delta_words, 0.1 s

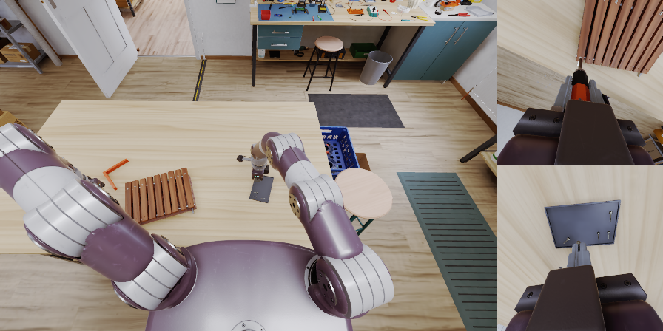R 47 889 509, 0 100 -1, -15 -1 -99, 2. L -532 717 310, 1 100 -1, 95 -1 31, 31. Base. Camera 1713, 0 83 55, 100 0 0

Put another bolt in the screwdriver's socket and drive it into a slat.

R right 0 tipaway 0 close 2 L up 1 close 31 B500500500
